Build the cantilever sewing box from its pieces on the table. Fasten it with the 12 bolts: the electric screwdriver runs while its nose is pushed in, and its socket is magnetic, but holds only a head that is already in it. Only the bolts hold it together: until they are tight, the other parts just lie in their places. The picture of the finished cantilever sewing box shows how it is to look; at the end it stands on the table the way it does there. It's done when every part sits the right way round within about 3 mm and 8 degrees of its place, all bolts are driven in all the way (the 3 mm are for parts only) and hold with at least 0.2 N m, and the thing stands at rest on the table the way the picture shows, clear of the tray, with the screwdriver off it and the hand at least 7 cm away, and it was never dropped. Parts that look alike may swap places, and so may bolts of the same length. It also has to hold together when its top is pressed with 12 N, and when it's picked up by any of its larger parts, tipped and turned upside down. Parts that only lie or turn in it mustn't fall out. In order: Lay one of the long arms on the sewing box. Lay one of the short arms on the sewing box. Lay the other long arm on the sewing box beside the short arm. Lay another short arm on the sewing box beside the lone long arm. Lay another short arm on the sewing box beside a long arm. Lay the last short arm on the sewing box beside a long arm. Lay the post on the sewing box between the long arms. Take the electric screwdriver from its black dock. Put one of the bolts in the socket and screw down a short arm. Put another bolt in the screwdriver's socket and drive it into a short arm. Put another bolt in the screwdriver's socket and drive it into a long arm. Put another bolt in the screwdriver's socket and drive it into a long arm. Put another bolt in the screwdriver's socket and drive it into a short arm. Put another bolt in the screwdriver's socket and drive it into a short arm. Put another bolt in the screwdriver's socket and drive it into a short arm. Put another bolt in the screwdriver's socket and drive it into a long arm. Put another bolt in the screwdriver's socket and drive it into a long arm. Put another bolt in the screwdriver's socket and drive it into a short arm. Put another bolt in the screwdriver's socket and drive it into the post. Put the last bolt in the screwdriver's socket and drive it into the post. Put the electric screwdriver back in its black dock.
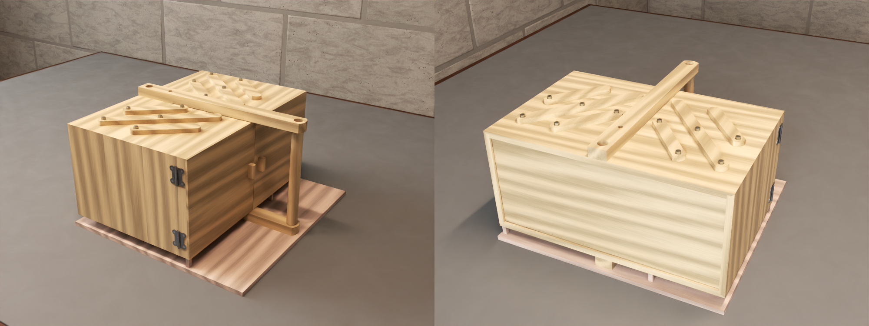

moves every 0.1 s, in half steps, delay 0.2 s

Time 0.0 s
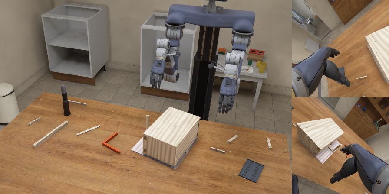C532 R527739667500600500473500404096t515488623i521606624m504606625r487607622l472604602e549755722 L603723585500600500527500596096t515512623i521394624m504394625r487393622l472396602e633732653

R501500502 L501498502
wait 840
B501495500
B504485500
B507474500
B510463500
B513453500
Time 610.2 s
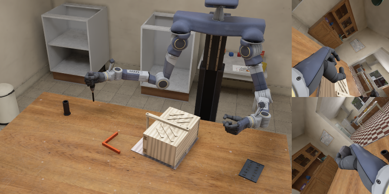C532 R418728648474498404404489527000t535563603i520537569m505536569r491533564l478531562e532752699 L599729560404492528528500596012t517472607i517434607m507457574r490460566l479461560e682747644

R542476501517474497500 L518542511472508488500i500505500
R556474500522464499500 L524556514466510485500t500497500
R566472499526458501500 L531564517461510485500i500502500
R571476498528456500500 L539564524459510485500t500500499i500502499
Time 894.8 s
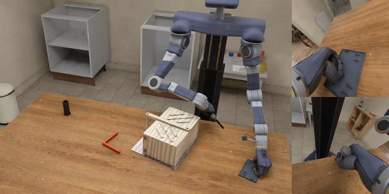C532 R595786653487596526581496558000t535564603i520538568m505537568r491533563l478531561e522740666 L654809548482598490479506598000t518461606i519448608m506457574r490460566l479461559e672753656

Ll501500497
Li500504498m500500497r500500497
Lm500500497r500500497l501499498
Rm500507492 Lm500500497l500500498
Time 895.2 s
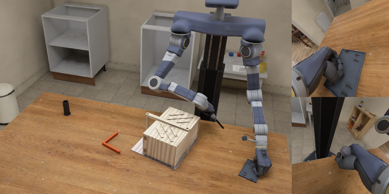C532 R595786653487596526581496558000t535564603i520538568m505537568r490533563l478531561e522740666 L654809548482598490479506598000t518461605i520449608m506457571r490460563l479461557e672753656

Lm500500497r500500497l500500498
Rr499510490 Lm500500497l500500498
Lm500500497r500499498l500499498
Rm500508492
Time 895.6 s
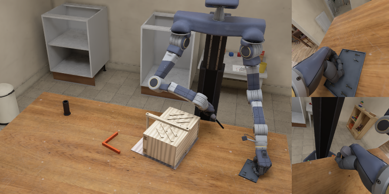C532 R595786653487596526581496558000t535564603i520538568m505536568r490533563l478531561e522740666 L654809548482598490479506598000t518462605i519449608m506457567r490460560l479460554e672753656

Lm500499498r500499499l500499499
Lr500499499
Lt500497499
Lr500499499
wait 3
Rm501507492r499510490
hold
hold
Rl500511485
hold
Rm500508492
hold
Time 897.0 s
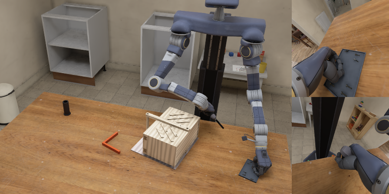C532 R595786653487596526581496558000t535564603i520538568m505536568r491533563l478531561e522740666 L654809548482598490479506598000t518461605i519449608m507456564r490458558l479459552e672753656

Rm499508492
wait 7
Rl499510486
hold
hold
Ri500507491
Li501503499
hold
L499500503
L499494503
L500484504500504500500
Ri501507492 L500472507500512504500
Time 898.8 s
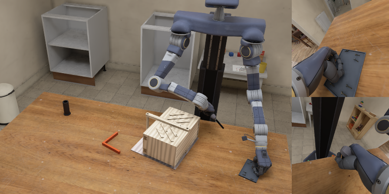C532 R595786653487596526581496558000t535564603i520538568m505536568r491533563l478531561e522740666 L654809548482598490479506598000t518462606i520449608m507456564r490458558l479459552e672753656

L495464512501520509500
L492462518500528512500e524494505
R501496502 L490464522501536513500
R503490498 L487468529502542515500t500495498i500503498
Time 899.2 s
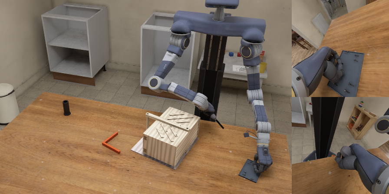C532 R595786653487596526581496558000t535564603i520538568m505536568r491533563l478531561e522740666 L653803550477597493490505599000t518462606i520449608m507456564r490458558l479459552e675753658

R505480493 L482472536506546518500
R509478483 L479478540506546518500
R514478473 L477484541507548517500
R521484465 L477488541510548517500
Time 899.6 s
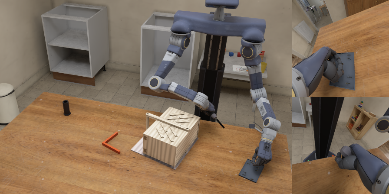C532 R596784652487596526581496558000t535564603i520538568m505536568r491533563l478531561e523740665 L650797556467594502517504598000t518461606i519449608m507456564r490458558l479459552e679751657

R526492457 L477490541512546516500
R527506454 L475492540511546515500
R524522458 L473494541512548514500
R521532465e530486469 L473494541514546513500
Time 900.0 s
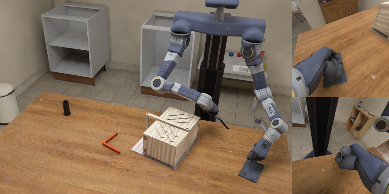C532 R600781644486596526581496558000t535564603i520538568m505536568r491533563l478531561e527736657 L645794565460589522551502586000t517461606i519449608m507456564r490458558l479459552e685748652

R518536467i501507492 L475494540513544511500
R517534469m500508492l500511485 L479496535511538507500
R516528472 L482498529510528506500
R514518476 L486496524507520505500t501496497
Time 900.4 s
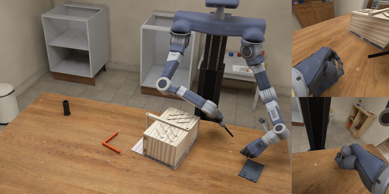C532 R605788635486596526581496558000t535564603i520538568m505536568r491533563l478531561e534734650 L639793575463582544577501563000t517461606i519449608m507456564r490458558l479459552e687744643

R511510480 L491496517504512502500
R508504486 L493498511503506501500
R505500493 L493498508
R501498497
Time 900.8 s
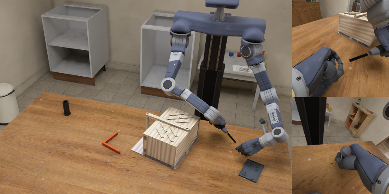C532 R609794628486596526581496558000t535564603i520538568m505536568r491533563l478531561e541732645 L636793580469578554587500549000t518461606i519449608m507456564r490458558l479459552e686742638

L499498505
hold
L498498504
Le507496496
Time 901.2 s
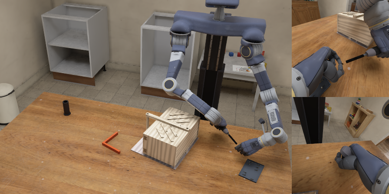C532 R609794627487596526581496558000t535564603i520538568m505536568r491533563l478531561e542732645 L636793581469578555587500549000t518461606i519449608m507456564r490458558l479459552e686742638

Rl499510486
Li500503499
hold
hold
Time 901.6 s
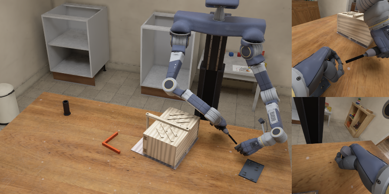C532 R609794627487596526581496558000t535564603i520538568m505536568r491533563l478531561e542732645 L636793581469578555587500549000t518461606i519449608m507456564r490458558l479459552e687741638

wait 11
Rl500511486
Rr500510490
hold
hold
hold
Rr499510489
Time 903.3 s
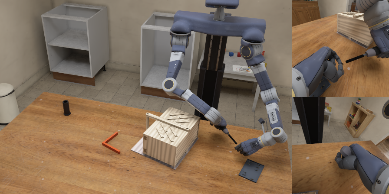C532 R609794627487596526581496558000t535564603i520538568m505536568r491533563l478531561e542732645 L636793581469578555587500549000t518461606i519449608m507456564r490458558l479459552e687741638

hold
hold
Rr498510490
hold
hold
hold
Rl499510486
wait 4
L498496504502502499500
L495494507506504499500
L493490508507506500500
L495490507507506500500
L496492509506504499500
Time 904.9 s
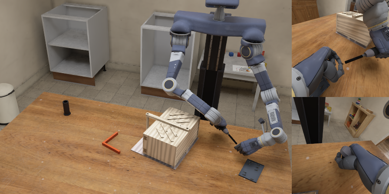C532 R609794627487596526581496558000t535564603i520538568m505536568r491533563l478531561e542732645 L635791582471576559589498546000t518461606i519449608m507456564r490458558l479459552e687741636

hold
L495500507
hold
Rr499511490 L496498505
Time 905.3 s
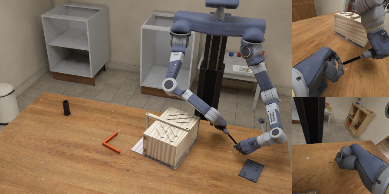C532 R609794627487596526581496558000t535564603i520538568m505536568r491533563l478531561e542732645 L634791583472574561589497545000t518461606i519449608m507456564r490458558l479459552e687740635

L496498505t502495497
L498500504497498499500
L499500503493496495500
L499498503489496493500
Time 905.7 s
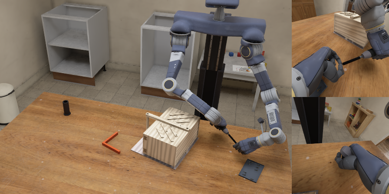C532 R609794627487596526581496558000t535564603i520538568m505536568r491533563l478531561e542732645 L634791583472575561589497545000t518461606i519449608m507456564r490458558l479459552e687741636

L499496505488494491500
L499496505488492491500
L499496505488492491500
L498498504486494492500
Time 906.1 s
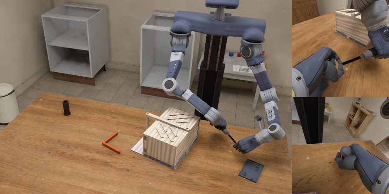C532 R609794627486596526581496558000t535564603i520538568m505536568r491533563l478531561e542732645 L634791583474580553587495549000t518461606i519449608m507456564r490458558l479459552e688743640

L499498503487494494500
L500496504491496496500
R500496500497498499500 L500496504496498500500
L499498503499500498500
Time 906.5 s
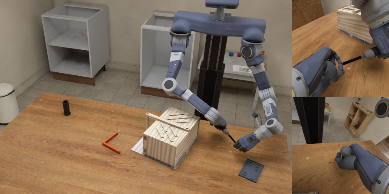C532 R609794627487596526581496558000t535564603i520538568m505536568r491533563l478531561e542732645 L634791583476587544584496554000t518461606i519449608m507456564r490458558l479459552e687746648

L497498502504502491500
L497498502506502490500
L497498502503502494500t501495497
R499498503 L498500501500502500500
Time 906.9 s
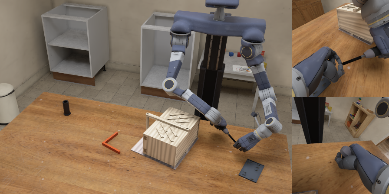C532 R609794627486596525581496558000t535564603i520538568m505536568r491533563l478531561e542732645 L634791583480587545584491553000t518461606i519449608m507456564r490458558l479459552e688745646

L502500499498500504500
Rl500511485 L504500495496498505500
L504500495498498504500
L502500496498498504500
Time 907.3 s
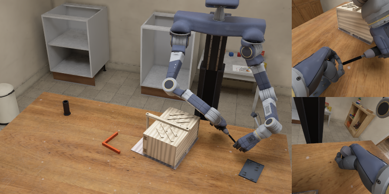C532 R609794627486596525581496558000t535564603i520538568m505536568r491533563l478531561e542732645 L635791582479587545584493553000t519461606i519449608m507456564r490458558l479459552e688745646

hold
hold
L499498503
Lt500495497
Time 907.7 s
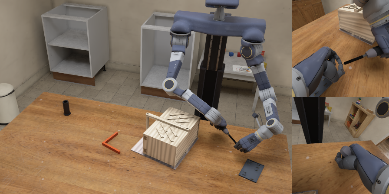C532 R609794627486596526581496558000t535564603i520538568m505536568r491533563l478531561e542732645 L635791581477587544584495554000t519461606i519449609m507456564r490458558l479459552e687745646

hold
Lt499498500i501504497
hold
Rl499510486
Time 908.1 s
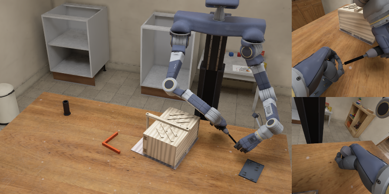C532 R609794627486596525581496559000t535564603i520538568m505536568r491533563l478531561e542732645 L635791581477587544584495554000t518460605i519449608m507456564r490458558l479459552e687745646

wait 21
Rl500511485
hold
hold
hold
hold
hold
Rr498510490
hold
hold
hold
hold
Rl499510486
hold
hold
hold
hold
hold
hold
hold
Rr499511490
hold
hold
hold
hold
hold
hold
hold
Rl500511486
hold
Lt500500499i500500499m500500502r500500502l501500501
Lt500504501i499494500m500502504r500500504l500501502
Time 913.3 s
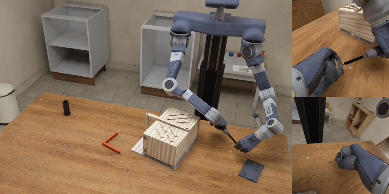C532 R609794627486596525581496559000t535564603i520538568m505536568r491533563l478531561e542732645 L635791581477587544584495554000t518460605i519450608m507456564r490458558l479459552e687745646

Lt500506501i499490500m500500506r500503505l500502505
Lt500506501m500500504r500502506l500501503
Ri501507491r499511490 Lt500505501r500501505
Lt500502500m500500502r500500502l500500502
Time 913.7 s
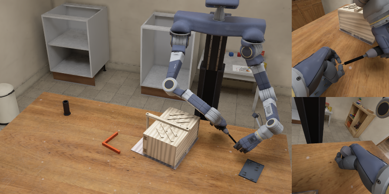C532 R609794627486596525581496559000t535564603i520538568m505536568r491533563l478531561e542732645 L635791581477587544584495554000t518464606i519442608m507456569r490460562l479461556e687745646

L500496500m500500504r500499501
R499496503499500498500 L502494499
R499496505 L502490496l500500501
R496494509 L505488493497502499500
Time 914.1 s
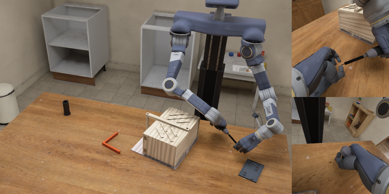C532 R609794627486596525581496559000t535564603i520538568m505536568r491533563l478531561e542732645 L635791581477587544584495554004t518467606i518439608m507456574r490460566l478461558e688745645

R490490515499502498500 L507486489493504500500
R487482517499506498500 L506484487491506501500
R487468517500514500500 L505486488491506501500
R487452514500522500500e460504519 L506492490491506501500
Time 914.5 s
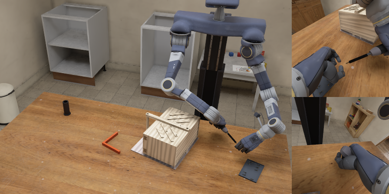C532 R608792630488596526582495557000t535564603i520538568m505536568r491533563l478531561e538733647 L637788578478589541586497552004t518467606i518439608m507456574r490459566l478461559e689743643

R488434507502530499500 L504496495493504500500
R487420498503538498500l499510486 L502496499496502500500
R488412491506544499500i501507492 L500496500
R488410484509548499500e465494516
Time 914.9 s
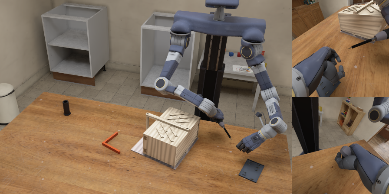C532 R606781631493595529591495541000t535564603i520538568m505536568r491533563l478531561e531734651 L638787576480591537587500549004t518467606i518439608m507456574r490459566l478461559e689743642

R485410479511548498500
R479410473510548497500
R477416469511548496500
R477422465513546495500
